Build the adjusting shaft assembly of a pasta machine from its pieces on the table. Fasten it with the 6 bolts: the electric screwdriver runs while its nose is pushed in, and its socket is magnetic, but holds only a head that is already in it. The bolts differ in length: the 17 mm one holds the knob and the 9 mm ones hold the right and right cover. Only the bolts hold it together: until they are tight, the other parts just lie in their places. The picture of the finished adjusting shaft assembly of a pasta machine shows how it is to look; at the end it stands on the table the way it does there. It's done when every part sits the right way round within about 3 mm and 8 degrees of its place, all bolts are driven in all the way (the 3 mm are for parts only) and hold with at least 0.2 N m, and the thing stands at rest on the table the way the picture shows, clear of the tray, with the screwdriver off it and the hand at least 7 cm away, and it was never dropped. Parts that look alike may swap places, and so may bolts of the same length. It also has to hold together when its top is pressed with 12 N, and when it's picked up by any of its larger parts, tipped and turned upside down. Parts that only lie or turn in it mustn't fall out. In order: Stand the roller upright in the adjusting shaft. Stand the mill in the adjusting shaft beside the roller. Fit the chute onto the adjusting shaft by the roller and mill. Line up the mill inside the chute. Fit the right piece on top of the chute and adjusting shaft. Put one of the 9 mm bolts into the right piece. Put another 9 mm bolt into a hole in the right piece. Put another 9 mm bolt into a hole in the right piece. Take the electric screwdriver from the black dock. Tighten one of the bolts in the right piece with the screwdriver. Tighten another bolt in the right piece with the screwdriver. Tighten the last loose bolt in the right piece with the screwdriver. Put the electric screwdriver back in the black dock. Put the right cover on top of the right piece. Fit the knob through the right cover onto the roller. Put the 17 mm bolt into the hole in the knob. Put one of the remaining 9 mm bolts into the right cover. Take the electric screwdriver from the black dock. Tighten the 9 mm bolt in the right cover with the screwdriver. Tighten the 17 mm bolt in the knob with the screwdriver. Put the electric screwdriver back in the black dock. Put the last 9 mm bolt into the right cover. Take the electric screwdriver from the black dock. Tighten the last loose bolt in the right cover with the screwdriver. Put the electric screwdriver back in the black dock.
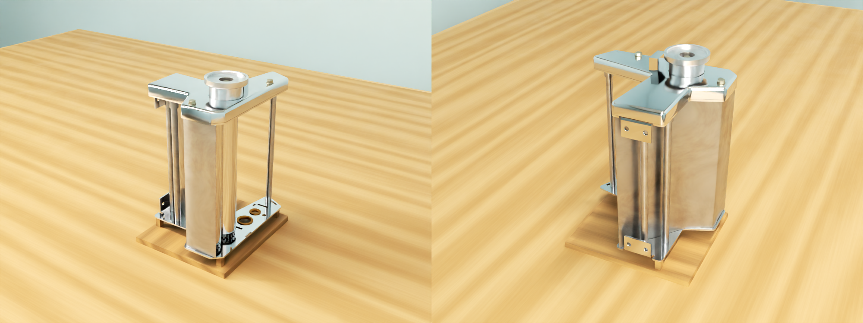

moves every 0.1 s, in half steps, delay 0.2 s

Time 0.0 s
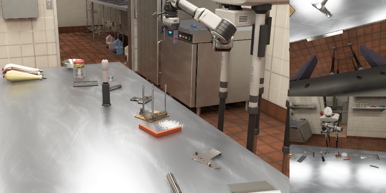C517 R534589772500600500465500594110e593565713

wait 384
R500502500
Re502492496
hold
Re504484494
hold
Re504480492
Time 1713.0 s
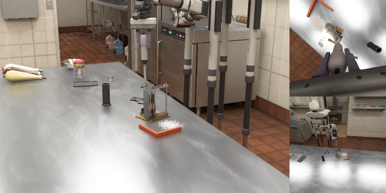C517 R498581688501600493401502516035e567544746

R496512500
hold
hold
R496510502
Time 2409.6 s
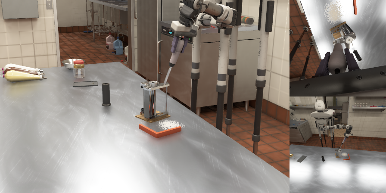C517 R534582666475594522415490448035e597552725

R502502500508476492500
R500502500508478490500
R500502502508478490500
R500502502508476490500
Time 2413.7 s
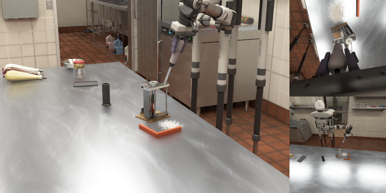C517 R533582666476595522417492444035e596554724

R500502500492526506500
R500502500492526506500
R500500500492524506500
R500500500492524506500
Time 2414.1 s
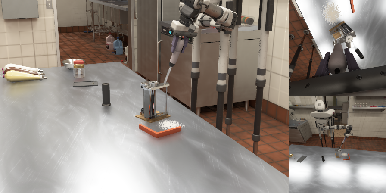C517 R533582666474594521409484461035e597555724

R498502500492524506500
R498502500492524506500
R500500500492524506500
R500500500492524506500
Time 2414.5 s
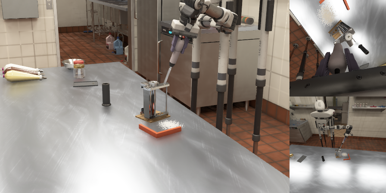C517 R533582666473594521405477479035e597556724

R500500500492524506500
R498500500492526506500
R500500500492524506500
R500500502496516504500
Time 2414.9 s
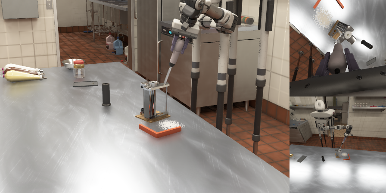C517 R533582666471594520405470500035e598558724

R500500502498506502500
hold
R500500500
hold
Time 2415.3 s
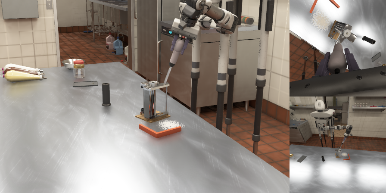C517 R533582666470593520406468511035e598558724

hold
hold
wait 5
Re496508498
hold
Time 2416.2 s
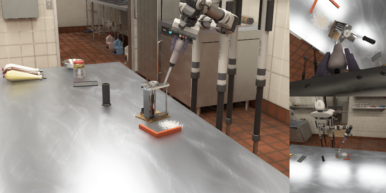C517 R533582666470593520406468510035e598558724

hold
hold
hold
hold
hold
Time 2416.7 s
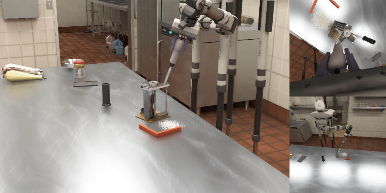C517 R533582666470593520406468510035e598559724

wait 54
R502502498502500502500
R504504496504500504500
R506504494506500504500
R506502494506502504500
R506502496504502504500
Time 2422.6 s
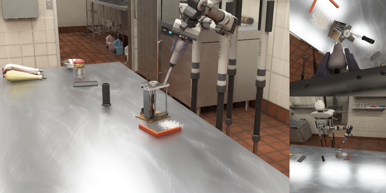C517 R534582665468592522407466510035e597560724

R504500498502500504500
hold
R500498500
R498498502498500498500
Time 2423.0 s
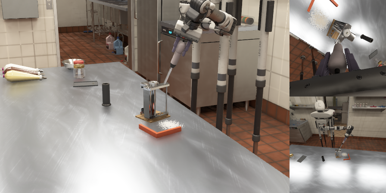C517 R535583664466591525408463509035e596560724

R494498506498500496500
R494496508496500496500
R494496508496500496500
R492498508496500496500
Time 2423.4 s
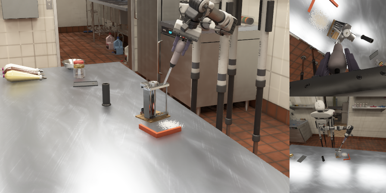C517 R534582665468592523407465510035e597560724

R492496506496500496500
R492496506496500496500
R492496506496500496500
R492496508496500496500
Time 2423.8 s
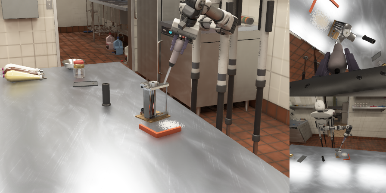C517 R533582667471593521406468511035e598559724

R494498508496500496500
R494498508496500496500
R492498506496500496500
R494498504
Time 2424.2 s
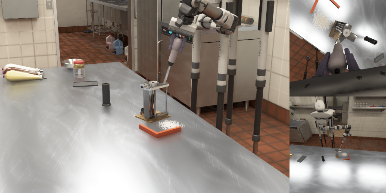C517 R531581668474595517405472512035e598558724

hold
hold
R500500500
hold
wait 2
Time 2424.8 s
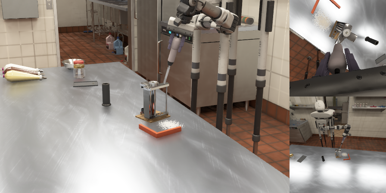C517 R531580669475596516404473512035e598558725

hold
hold
hold
hold
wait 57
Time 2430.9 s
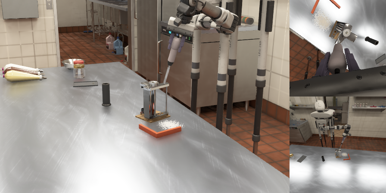C517 R531580669475596516404473512035e598558725

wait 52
R498498502500500500500
R492496508494500494500
R485494517490500490500
R481496521486500488500
R481498521486500488500
R483500519488500488500
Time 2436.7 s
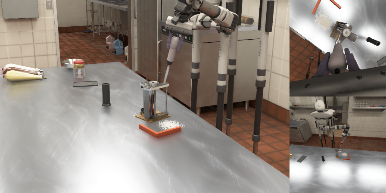C517 R529580671479597512403478513035e599556725

R483502517488500488500
R484502515490500490500
R490502508494496492500
R494502504498486496500
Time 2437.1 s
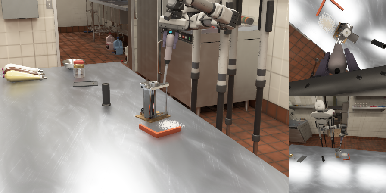C517 R525579675488599502402488515035e599553725

R498502502500476496500
R498502500500470496500
R500502500500470498500
R500502500500470498500
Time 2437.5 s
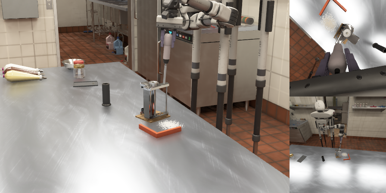C517 R524578676493600498400493506035e598551725

R500502500500470498500
R498502500500470496500
R498502500500470496500
R500500500500470496500
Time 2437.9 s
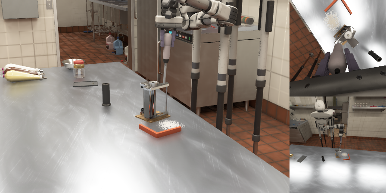C517 R524578677495600497401495484035e597550725

R500500500500470498500
R500502500500470498500
R500502502500470496500
R498500502500470496500
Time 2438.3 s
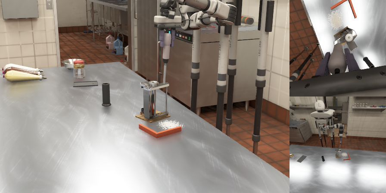C517 R523578677498600498407497463035e596548725

R500500502500470496500
R500502500500470498500
R500500500500472498500
R498500500500472496500
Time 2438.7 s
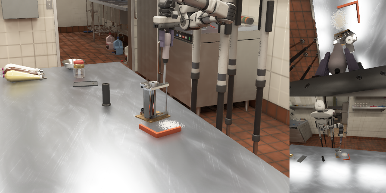C517 R523578677501600498418499443035e595547725

R498500502500470496500
R500502502498470498500
R500502502498476498500
R500502500498498498500
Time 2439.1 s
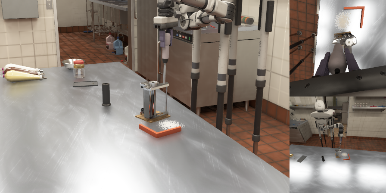C517 R523578678503600498433501426035e594545725

R498500500498520498500
R498500500498528498500
R498500500498530500500
R500502500498530500500
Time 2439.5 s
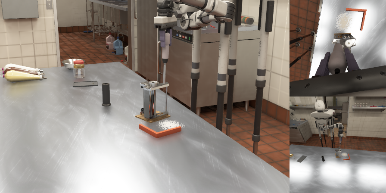C517 R523578678503600498435500424035e594545725

R498502500496530500500
R498500500496530498500
R498500500498530498500
R500502500498530500500
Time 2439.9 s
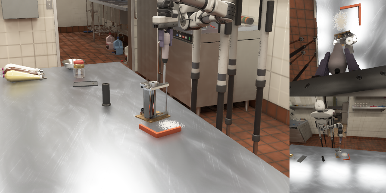C517 R522578678503600496420499440035e595546725

R500502500496530500500
R498500500496530498500
R498500500498530498500
R498500500498528498500
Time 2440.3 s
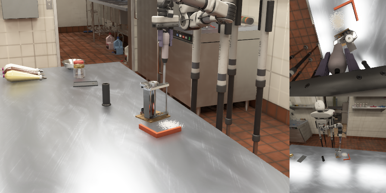C517 R522578679501600494408499460035e596546725

R500500500496528500500
R500500500496530500500
R498500500498530498500
R496502500498530498500
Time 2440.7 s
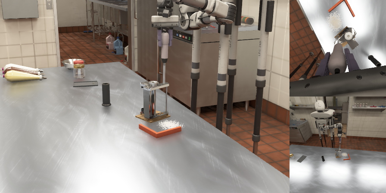C517 R521578679500600493402499481035e596547725

R498502502496530498500
R498500502496530498500
R498500500498526498500
hold
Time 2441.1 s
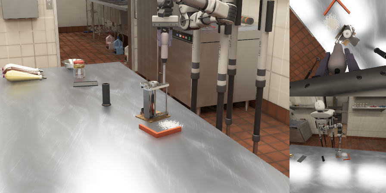C517 R521578679499600491400499503035e597548725

R500502498498504500500
hold
R500500498
hold
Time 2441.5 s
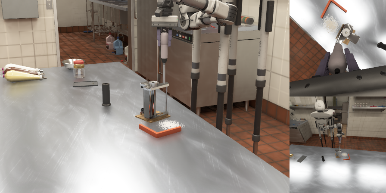C517 R521578679498600491401500515035e597548725

hold
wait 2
Re506472510
hold
hold
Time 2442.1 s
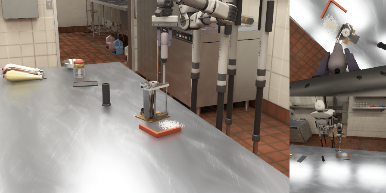C517 R521578679498600491401500516035e597548725

hold
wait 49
R500502500
R500504500
R500506500
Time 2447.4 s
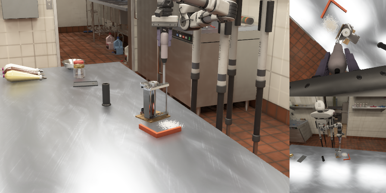C517 R521578679498600491401500515035e597545727

R500508498
hold
R502508498
R502508500
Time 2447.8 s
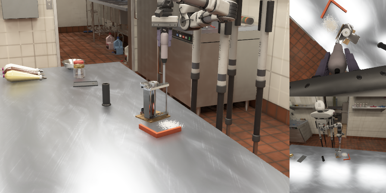C517 R521578680498600491401500515035e598545727

hold
R498508500
hold
hold
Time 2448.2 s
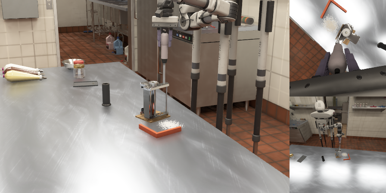C517 R521578680498600491401499515035e598545727

R498508498
hold
R500508498
hold
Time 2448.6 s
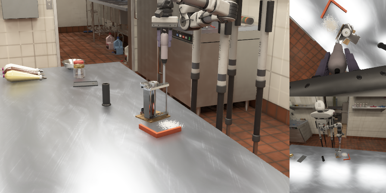C517 R521579680498600491401500515035e598545727

R502508498
hold
R500510500
hold
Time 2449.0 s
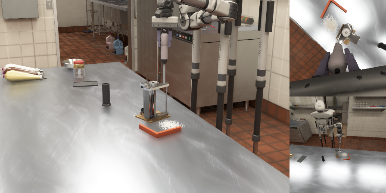C517 R521579680498600491401500515035e598545727

R498508500
hold
R498508498
hold
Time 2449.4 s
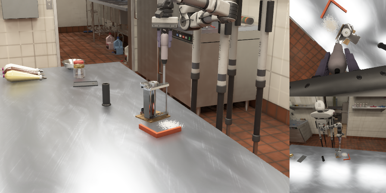C517 R521579680498600491401500515035e598545727

R500510498
hold
hold
hold
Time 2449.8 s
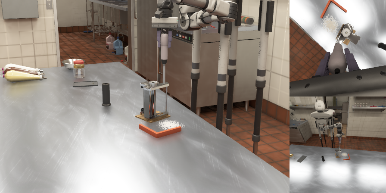C517 R521579680498600491401500515035e598545727

hold
hold
hold
R500510500
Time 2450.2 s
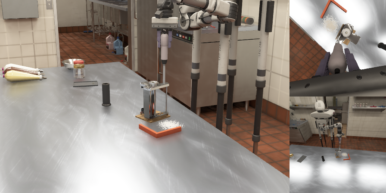C517 R521579680498600491401500515035e598545727

hold
hold
hold
hold
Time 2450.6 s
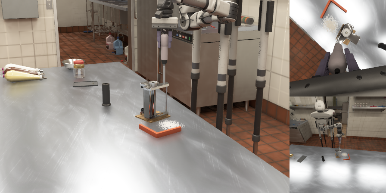C517 R521580680498600491401500515035e598546727

hold
hold
R500510498
hold
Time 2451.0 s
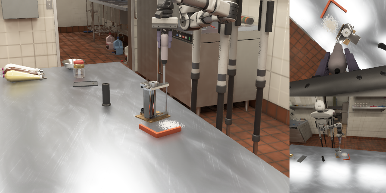C517 R521580680498600491401500515035e598546727

hold
hold
hold
hold
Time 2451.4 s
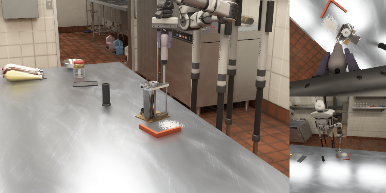C517 R521580680498600491401499515035e598546727

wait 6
Re502484504
hold
hold
hold
